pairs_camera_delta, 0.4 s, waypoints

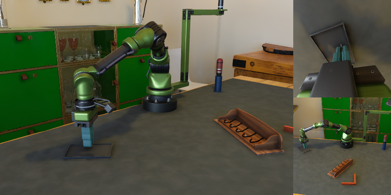R -198 151 950, 1 96 29, 12 -29 95, 6. Camera 443, 0 -96 -29

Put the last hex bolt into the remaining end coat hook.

position x=+150 y=-14 z=-46 rotation rx=-1.5 ry=+0.5 rz=-20.5 grip=-1
